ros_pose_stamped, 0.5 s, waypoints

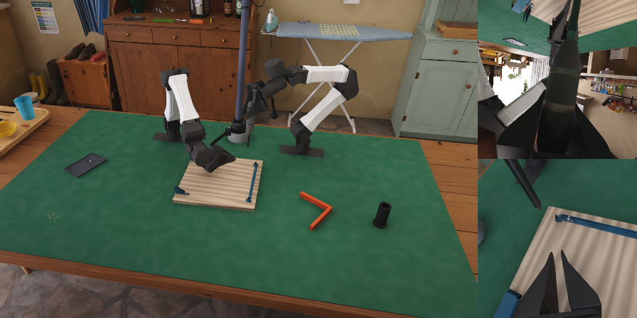R 265 26 68, -38 62 -69, 86 51 -1, 12. L 212 69 240, 57 -74 -37, 81 58 9, 35. Camera 1441 267 916, -80 -15 -58, -18 98 0
right_pose: {position: {x: 0.2646, y: 0.0255, z: 0.0678}, orientation: {x: -0.455, y: -0.799, z: -0.189, w: 0.345}}
right_gripper: {position: 0.0124}
left_pose: {position: {x: 0.2119, y: 0.0686, z: 0.2398}, orientation: {x: 0.398, y: 0.724, z: -0.224, w: 0.516}}
left_gripper: {position: 0.0350}

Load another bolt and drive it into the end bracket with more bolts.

right_pose: {position: {x: 0.2648, y: 0.0302, z: 0.0650}, orientation: {x: -0.461, y: -0.800, z: -0.185, w: 0.337}}
right_gripper: {position: 0.0125}
left_pose: {position: {x: 0.2137, y: 0.1074, z: 0.1863}, orientation: {x: 0.313, y: 0.739, z: -0.205, w: 0.560}}
left_gripper: {position: 0.0252}
